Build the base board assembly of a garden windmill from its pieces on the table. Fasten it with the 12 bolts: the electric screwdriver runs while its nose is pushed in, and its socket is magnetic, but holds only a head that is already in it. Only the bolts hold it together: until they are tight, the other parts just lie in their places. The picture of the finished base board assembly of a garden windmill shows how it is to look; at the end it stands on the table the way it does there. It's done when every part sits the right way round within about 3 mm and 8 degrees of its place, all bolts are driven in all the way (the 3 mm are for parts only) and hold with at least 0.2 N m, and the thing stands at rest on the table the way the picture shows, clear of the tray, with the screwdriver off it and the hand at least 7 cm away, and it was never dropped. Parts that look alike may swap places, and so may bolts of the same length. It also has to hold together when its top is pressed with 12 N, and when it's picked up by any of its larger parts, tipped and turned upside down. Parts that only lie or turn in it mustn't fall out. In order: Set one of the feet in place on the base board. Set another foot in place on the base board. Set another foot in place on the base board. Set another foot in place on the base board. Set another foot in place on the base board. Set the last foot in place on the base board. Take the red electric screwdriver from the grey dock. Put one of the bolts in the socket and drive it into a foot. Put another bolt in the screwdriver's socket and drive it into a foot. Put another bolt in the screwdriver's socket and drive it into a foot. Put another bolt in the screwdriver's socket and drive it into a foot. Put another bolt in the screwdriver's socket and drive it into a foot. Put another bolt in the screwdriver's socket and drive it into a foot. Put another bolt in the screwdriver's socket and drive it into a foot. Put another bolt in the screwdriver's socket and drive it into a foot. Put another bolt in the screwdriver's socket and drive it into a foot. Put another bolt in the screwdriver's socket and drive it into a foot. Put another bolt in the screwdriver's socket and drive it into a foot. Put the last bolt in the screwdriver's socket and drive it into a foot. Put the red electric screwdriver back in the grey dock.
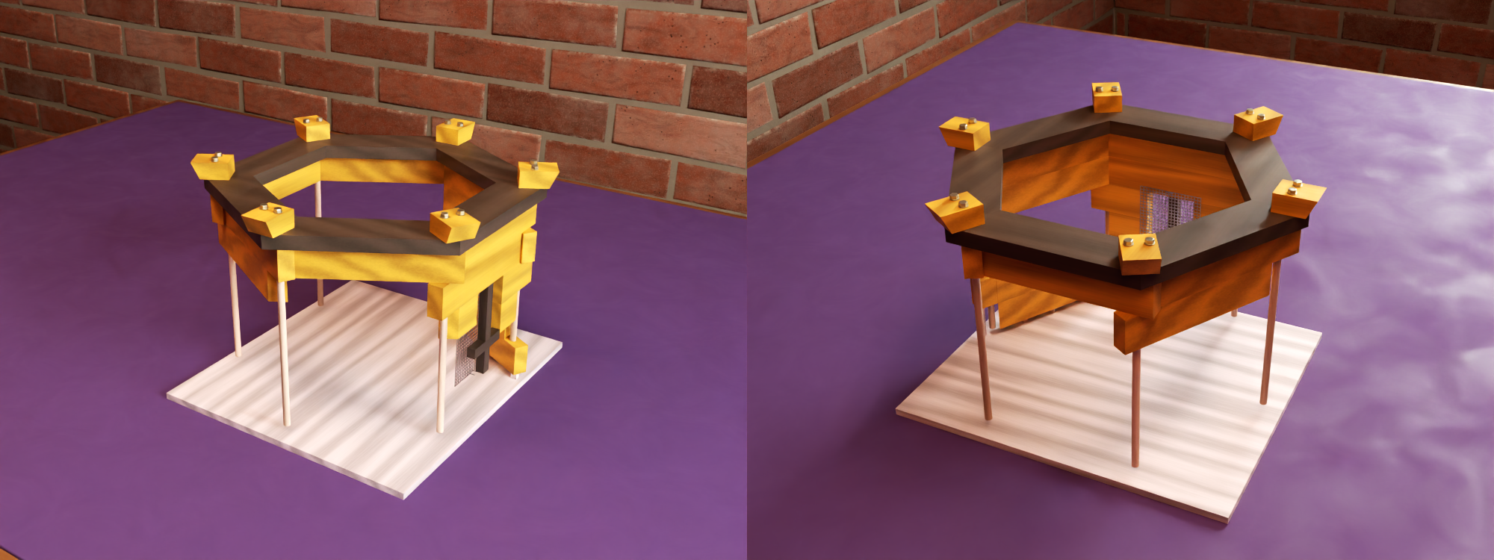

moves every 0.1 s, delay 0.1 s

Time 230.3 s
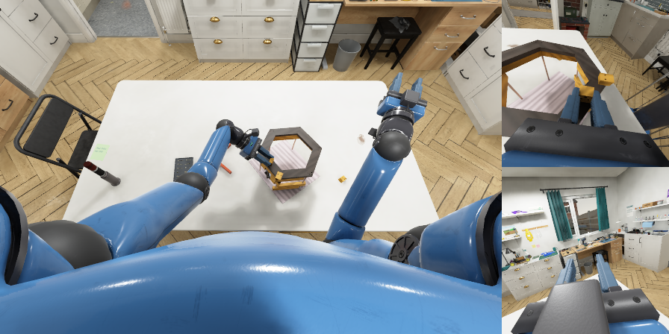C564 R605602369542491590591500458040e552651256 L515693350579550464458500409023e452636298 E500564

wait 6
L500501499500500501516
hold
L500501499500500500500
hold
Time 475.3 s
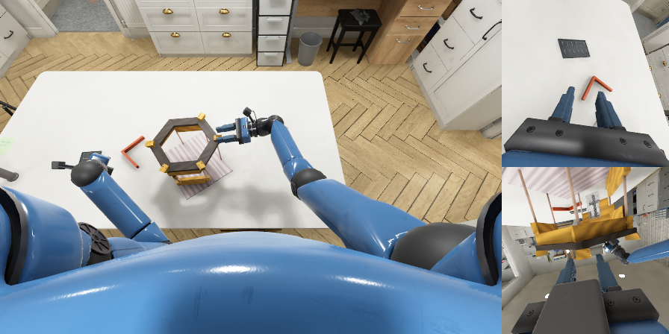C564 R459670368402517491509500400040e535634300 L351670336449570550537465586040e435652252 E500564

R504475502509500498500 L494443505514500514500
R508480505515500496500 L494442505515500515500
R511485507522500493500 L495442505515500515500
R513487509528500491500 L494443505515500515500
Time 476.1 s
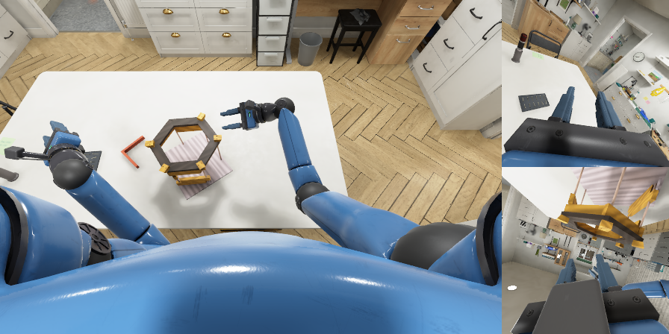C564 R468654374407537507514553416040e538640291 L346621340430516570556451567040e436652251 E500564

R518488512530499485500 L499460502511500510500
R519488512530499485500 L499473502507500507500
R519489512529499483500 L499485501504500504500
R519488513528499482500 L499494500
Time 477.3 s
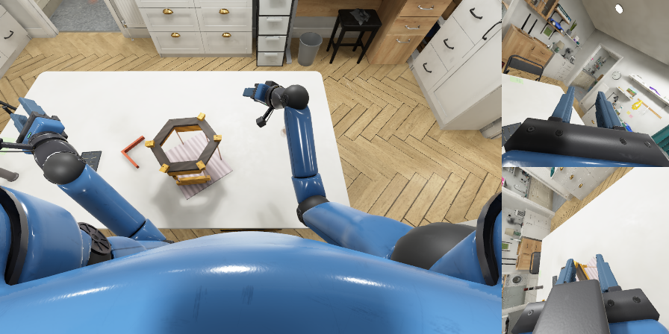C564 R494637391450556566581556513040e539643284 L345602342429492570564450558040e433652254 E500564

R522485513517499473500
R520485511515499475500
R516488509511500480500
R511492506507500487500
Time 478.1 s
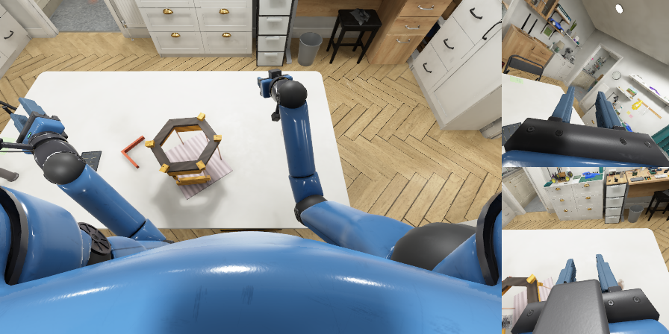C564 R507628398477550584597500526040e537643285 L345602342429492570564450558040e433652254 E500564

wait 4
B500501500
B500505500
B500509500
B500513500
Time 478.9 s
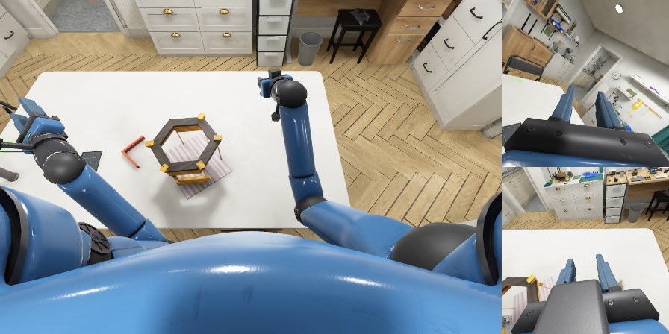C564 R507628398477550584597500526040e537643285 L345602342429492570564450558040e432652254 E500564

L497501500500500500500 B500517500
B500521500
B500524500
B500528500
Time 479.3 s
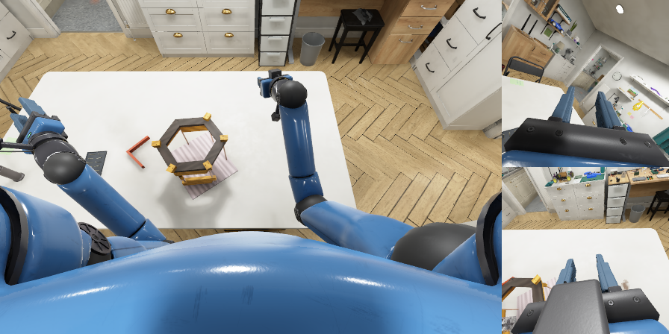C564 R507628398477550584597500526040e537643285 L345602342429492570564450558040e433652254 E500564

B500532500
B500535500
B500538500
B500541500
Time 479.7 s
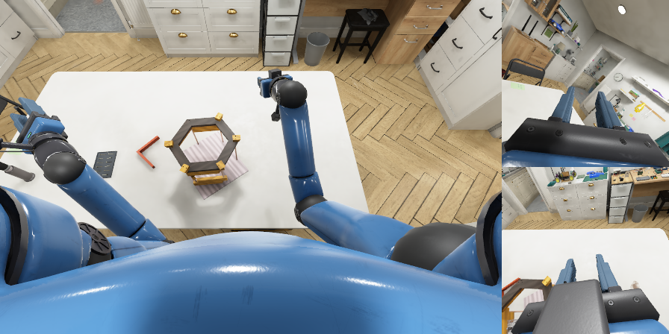C564 R507628398477550584597500526040e537643285 L345602342429492570564450558040e433651254 E500564

B499544500
B499547500
B500549500
B500551500
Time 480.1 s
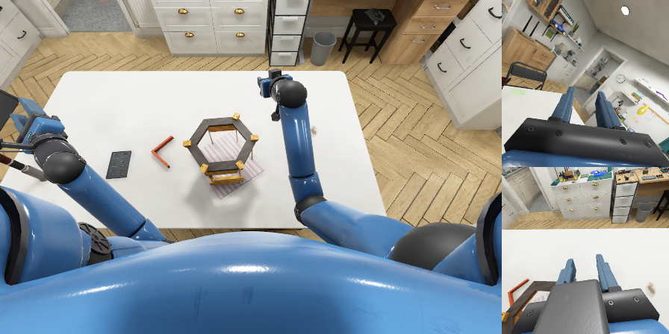C564 R507628398477550584597500526040e537643285 L345602342429492570564450558040e433651254 E500564

L499501500 B500554500
B500556500
B500557500
B500558500
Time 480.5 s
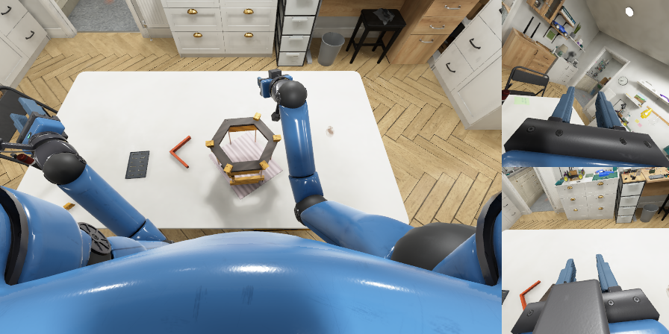C564 R507628398477550584597500526040e537643285 L345602342429492570564450558040e433652253 E500564

B500559500
B499559500
B499560500
B500560500
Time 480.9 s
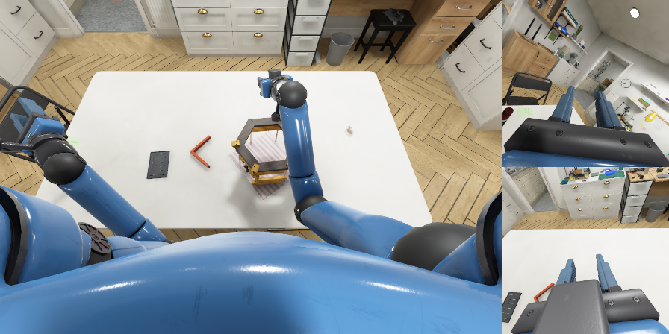C564 R507628398477550584597500526040e537643285 L345602342429492570564450558040e433652253 E500564

B500561500
B500560500
B500560500
B500559500
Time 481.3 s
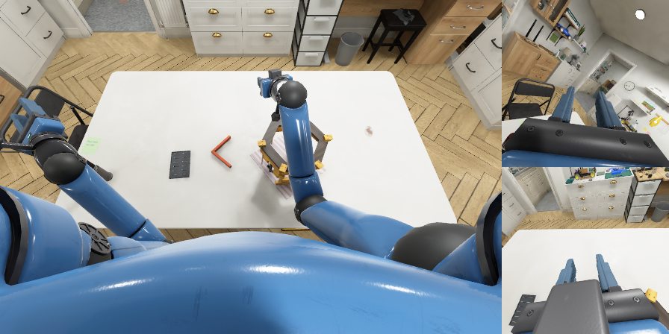C564 R507628398477550584597500526040e537643285 L345602342429492570564450558040e433652253 E500564

B499558500
B500556500
B500554500
B500553500
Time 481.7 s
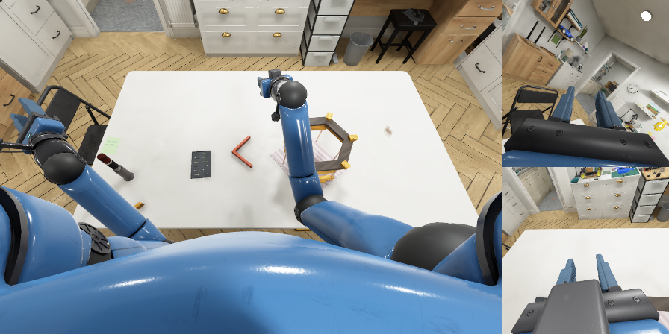C564 R507628398478550584597500526040e538643285 L345603342429492570564450558040e434652254 E500564

B499551500
B500549500
B500546500
B500543500
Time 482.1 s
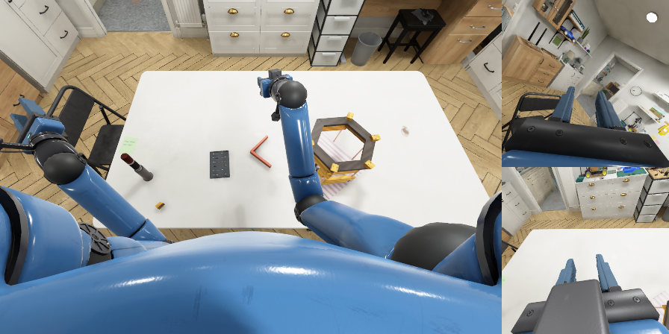C564 R507628398478550584597500526040e538643285 L345603342429492570564450558040e434652253 E500564

B500540500
B500537500
B500534500
B500530500
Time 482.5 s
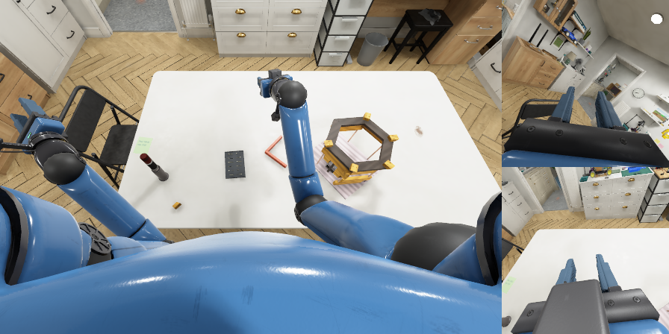C564 R507628398478550584597500526040e538643285 L345603342429492570564450558040e434652253 E500564

B500527500
B499523500
B500519500
B500515500
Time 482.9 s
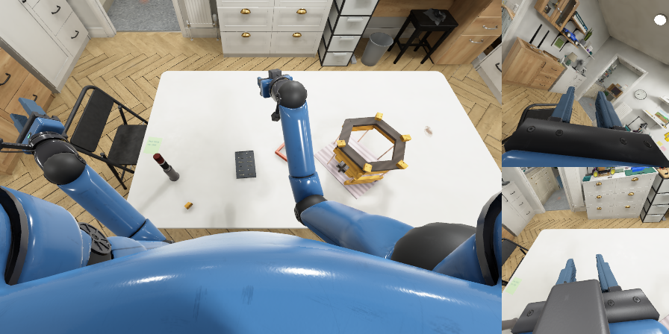C564 R507628398478550584597500526040e538643285 L345603342429492570564450558040e434652253 E500564

B500512500
B500508500
hold
hold
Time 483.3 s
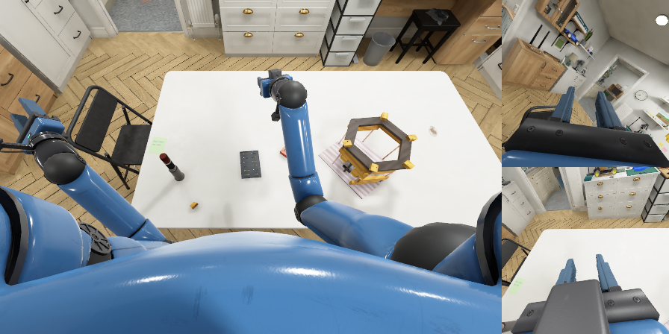C564 R507628398478550584597500526040e538643285 L345603342429492570564450558040e434652254 E500564

hold
hold
hold
hold
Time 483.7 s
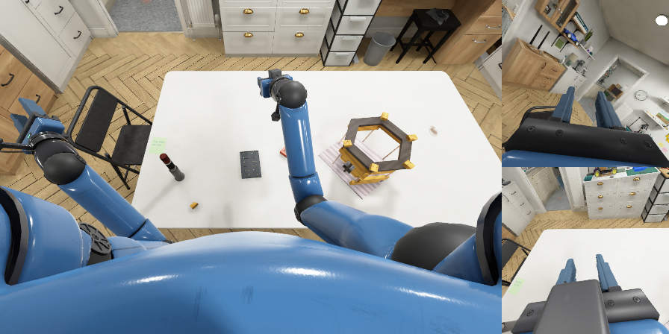C564 R507628398477550584597500526040e537643285 L345602342429492570564450558040e433652254 E500564

hold
hold
hold
hold
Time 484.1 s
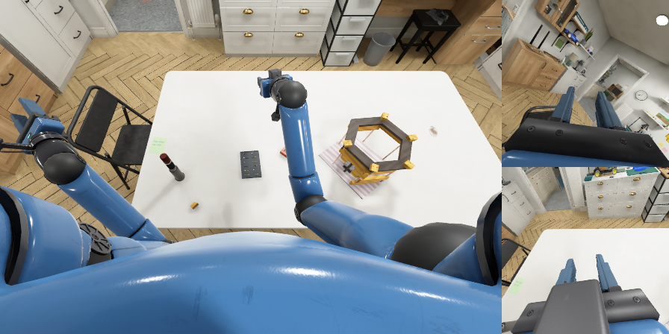C564 R507628398477550584597500526040e538643285 L345603342429492570564450558040e434652253 E500564

hold
hold
hold
hold
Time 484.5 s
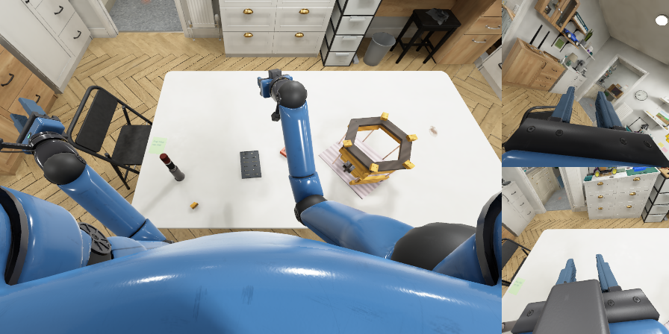C564 R507628398477550584597500526040e537643285 L345602342429492570564450558040e433652254 E500564

hold
hold
hold
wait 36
R500503500 L500503500e500504500
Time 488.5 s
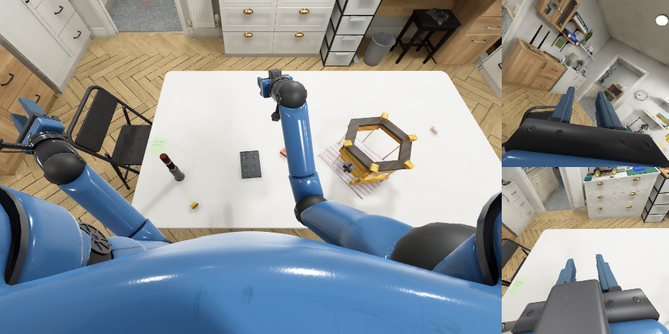C564 R507628398477550584597500526040e537643285 L345602342429492570564450558040e433652254 E500564

R500511500e500511500 L500511500e500511500
R500519500e500519500 L500519500e500519500
R500524500e500525500 L500524500e500525500
R500527500e500528501 L500527500e499529501
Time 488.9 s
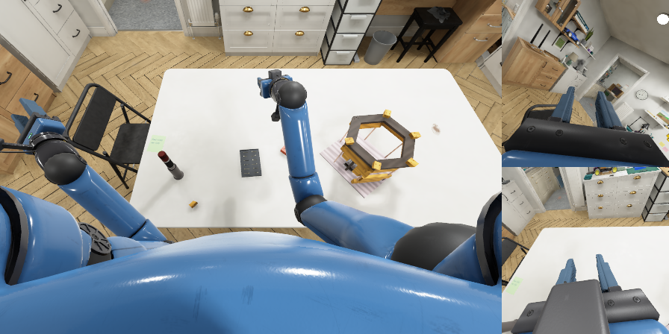C564 R507629399477550584597500526040e537642285 L345603342429492570564450558040e433650253 E500564

R500527500e500529501 L500526500e499530501
R500523499e499528502 L500523499e498529502
R500517499e499523503 L500517499e497524503
R500509500 L500509500e497516503
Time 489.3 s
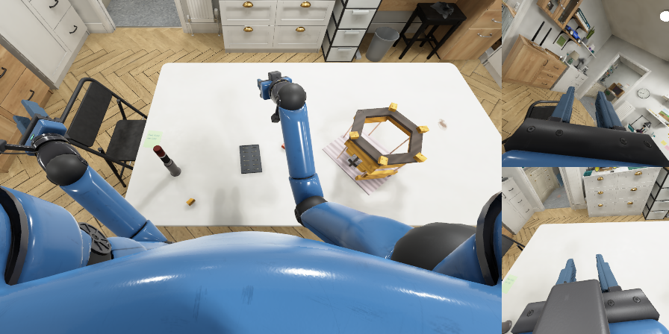C564 R507630398477550584597500526040e538642284 L345604342429492570564450558040e434650253 E500564

L500502500
hold
hold
hold
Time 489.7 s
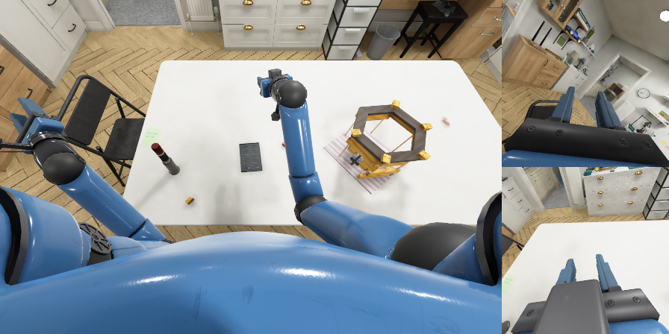C564 R507628398477550584597500526040e537643285 L345602342429492570564450558040e433652254 E500564

hold
R500500500
hold
hold
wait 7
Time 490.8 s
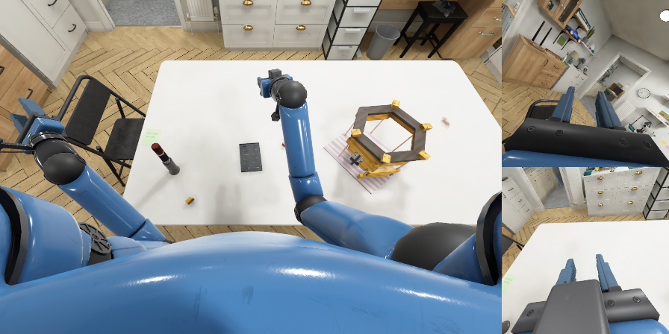C564 R507628398477550584597500526040e537643285 L345603342429492570564450558040e433652253 E500564

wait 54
R498501498500499499491
R495504494499497498500
R489510487497492496500
R480516479495487493500
R473521473493483491500
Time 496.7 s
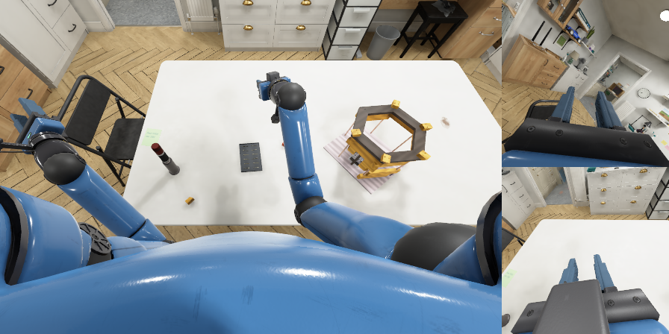C564 R504631396474553581595497532031e537644284 L345603342429492570564450558040e433652253 E500564

R469525468492479489500
R468528465493477489500
R468528464493476490500
R468528463493475490500
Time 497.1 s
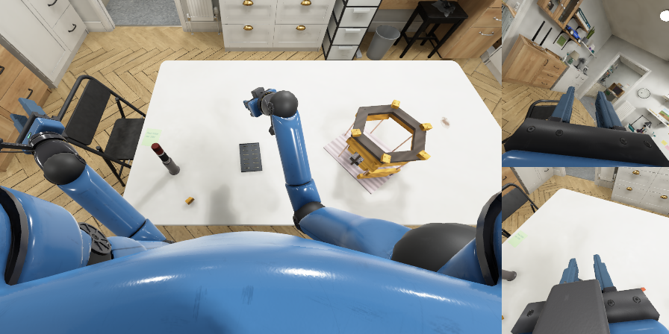C564 R491642382462565565580488559031e536645280 L345603342429492570564450558040e433652254 E500564

R468528462494475491500
R468528462494475492500
R468527463495475493500
R468526463495474494500
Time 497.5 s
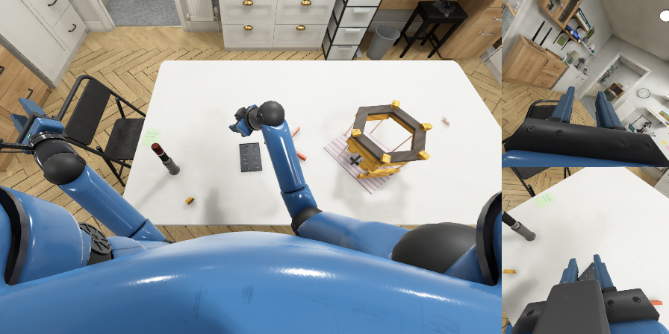C564 R477654366451577542550485585031e534646276 L345603342429492570564450558040e433652254 E500564

R469527463495474495500
R469527463495474496500
R469526463496474497500
R469525464496474498500
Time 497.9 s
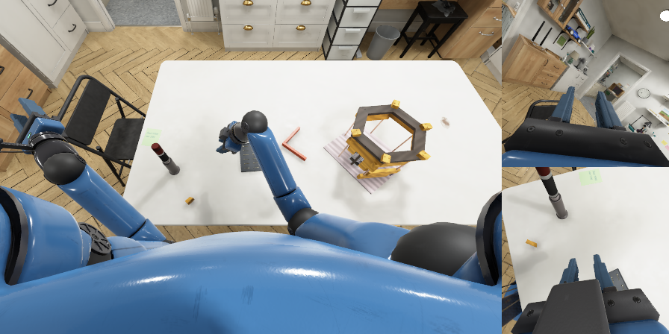C564 R465665351447582519518488598031e532646275 L345603342429492570564450558040e433652254 E500564

R469526464496474499500
R470527463495474500500
R470526463495474501500
R469524463495475503500
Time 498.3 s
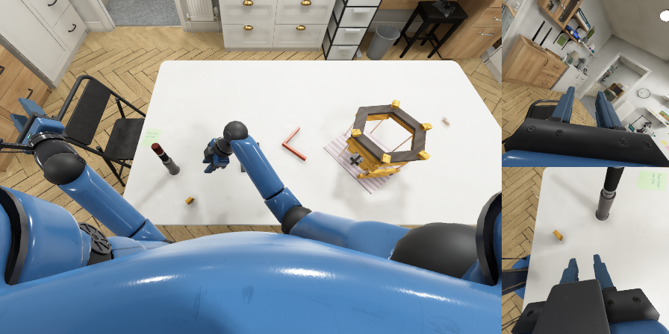C564 R449678333447584489473495596031e526644276 L345603342429492570564450558040e433652254 E500564

R470523463495476504500
R473522466496477504500
R476520472496480504500
R481517479497484503500
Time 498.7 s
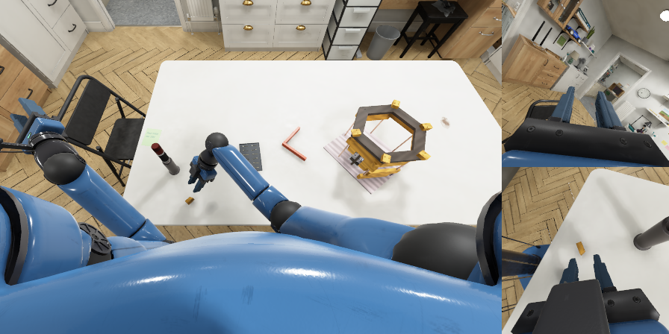C564 R436689317452580464439500579031e518641279 L345603342429492570564450558040e433652254 E500564

R488511485498490502500
R494505492499495502500
hold
R500499499
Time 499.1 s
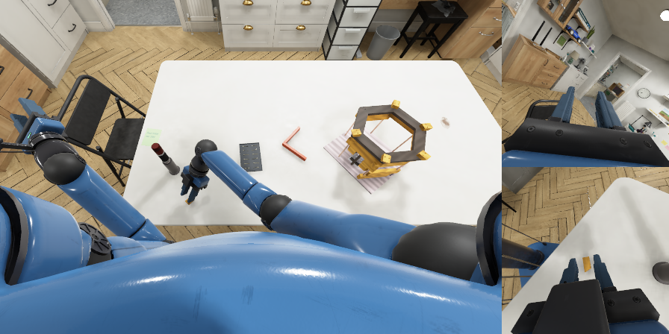C564 R430694310457577453426500568031e512637282 L345603342429492570564450558040e433652253 E500564

hold
R500500500
hold
hold
hold
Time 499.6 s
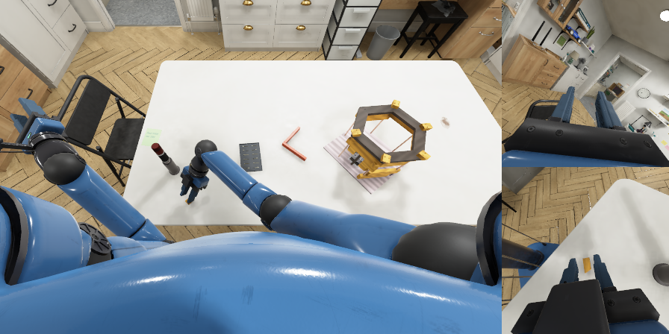C564 R430694310456577453426500568031e512637282 L345603342429492570564450558040e433652254 E500564

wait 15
R501502500
R501505500
R501509501499499499500
R501511501
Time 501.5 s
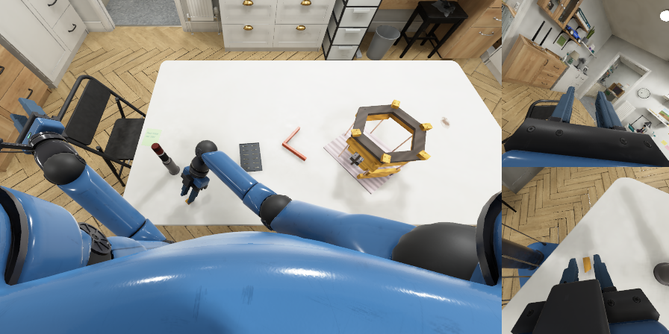C564 R430695310456577453426500568031e512637282 L345603342429492570564450558040e433652254 E500564

R500513501500500500500
R500514500
R501511500
R501507500
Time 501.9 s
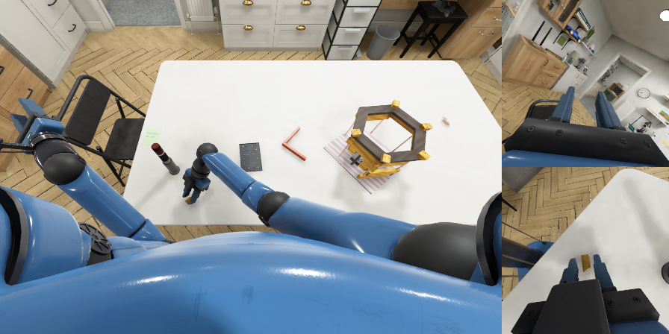C564 R430701310457577452426501567031e510635284 L345603342429492570564450558040e433652253 E500564

R500504500
R499502500
R500501500
hold
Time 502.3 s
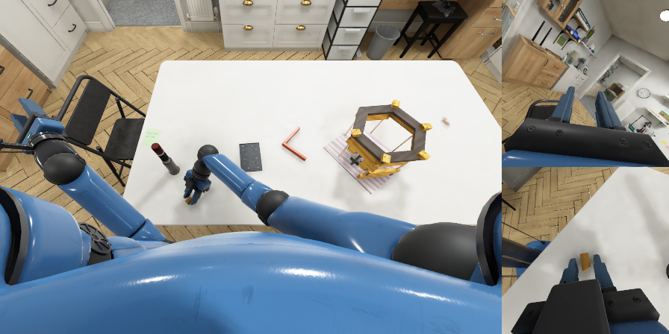C564 R430703310457577452426500567031e510635285 L345603342429492570564450558040e433652254 E500564

R501500500500500500469
hold
hold
hold
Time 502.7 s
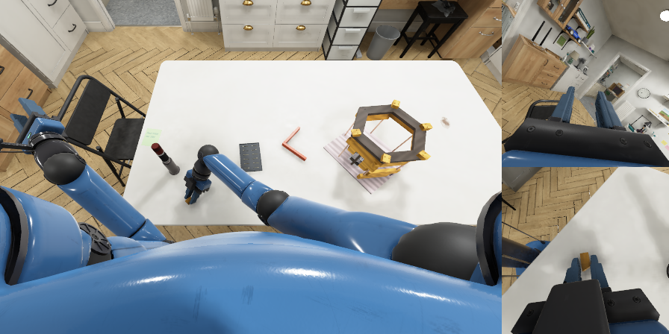C564 R431704310457577452426500567015e510635285 L345603342429492570564450558040e433652254 E500564

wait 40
R500499500
R499496499
R500492499
R502486499501500500500
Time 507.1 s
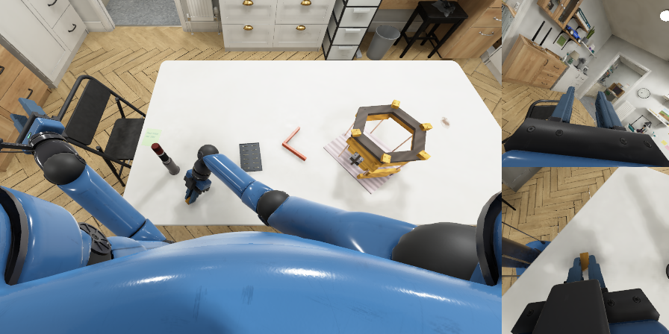C564 R431703310457577452426500567015e510635284 L345603342429492570564450558040e433652254 E500564

R505481500503500501500
R512480502507500503500
R521481505511501504500
R530484506515501505500
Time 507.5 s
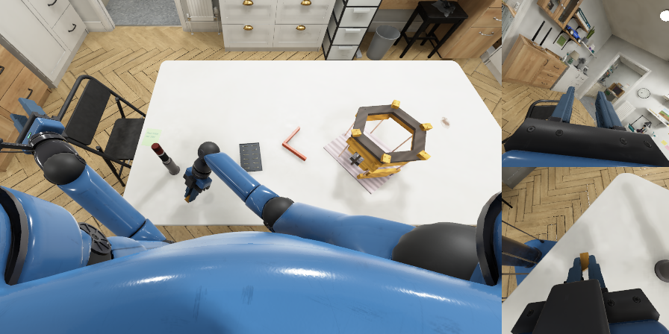C564 R433695311456579457426495567015e515639280 L345603342429492570564450558040e433652253 E500564

R537486508518501505500
R543486510519502503500
R547485511518503502500
R549485511518504500500
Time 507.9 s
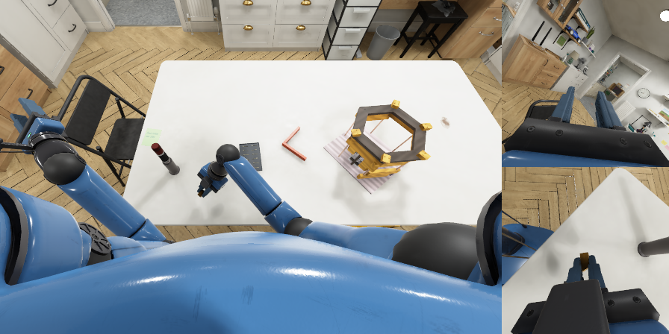C564 R449689314450584479429473565015e530648267 L345602342430492570564450558040e433652254 E500564

R550486510517505498500
R550485510516506496500
R550485511515507495500
R550485511514507494500
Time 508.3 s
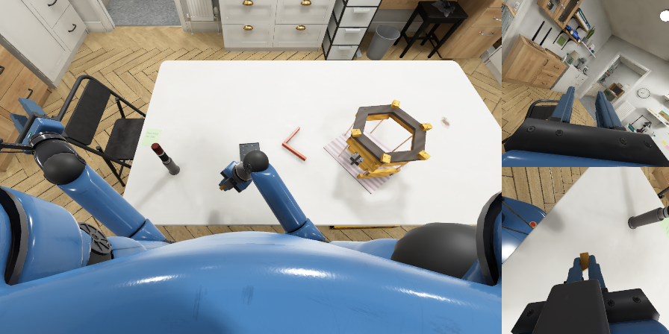C564 R470682319451587505433458561015e544652253 L345603342430492570564450558040e433652254 E500564

R550485512513508493500
R551486512512508492500
R552486512511509491500
R553486511511510491500
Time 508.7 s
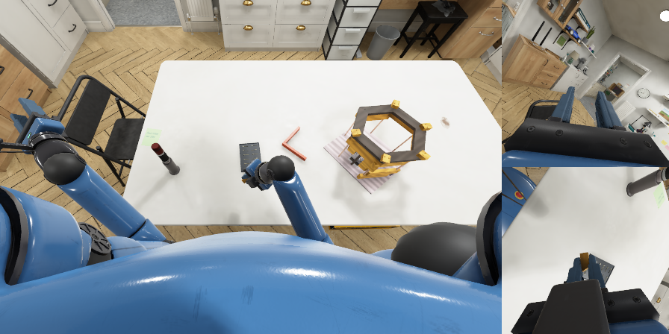C564 R492675323461588527435453560015e550652242 L345603342429492570564450558040e433652254 E500564

R553485510510510490500
R553484509509511489500
R554483509508512489500
R555483509507512489500
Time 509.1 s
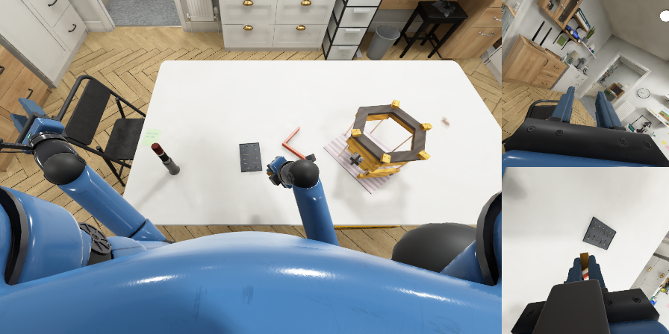C564 R515668328479587545438452562015e552651233 L345603342429492570564450558040e433652254 E500564

R555483509507512488500
R554484508506513488500
R554484506505514488500
R556483506505514488500
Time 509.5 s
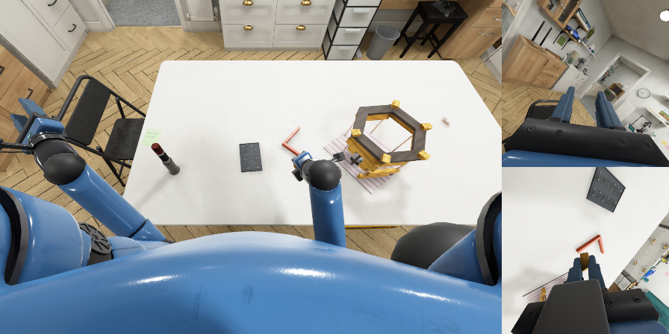C564 R539660331501583555443455569015e551650230 L345603342429492570564450558040e433652254 E500564

R556483506504514488500
R556483506503514488500
R555484506502514487500
R555487506500514487500
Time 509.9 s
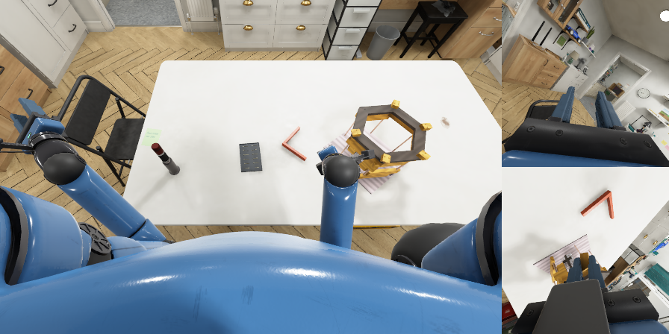C564 R563653333527578557451460577015e548651233 L345603342429492570564450558040e433652254 E500564

R554490506499514488500
R555493506497514489500
R556496505495515489500
R556497504493515489500
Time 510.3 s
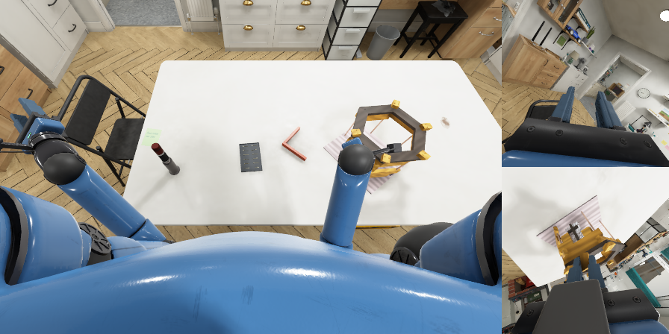C564 R587648336550572548461469587015e547652243 L345603342429492570564450558040e433652254 E500564

R556497503491514490500
R555497503490513491500
R553499503489512492500
R547502503490510493500
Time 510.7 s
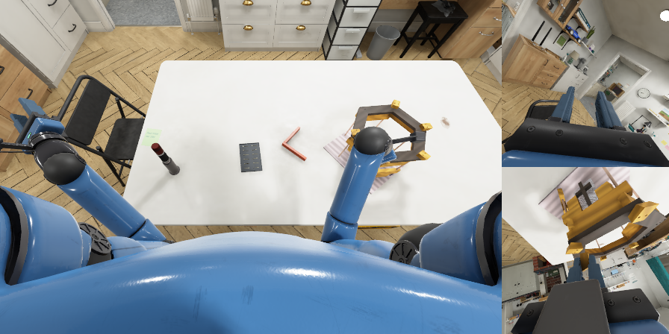C564 R608647337567568530475482595015e551651258 L345603342429492570564450558040e433652254 E500564

R538505503491508494500
R525509502494506496500
R513510501497503498500
R505508500
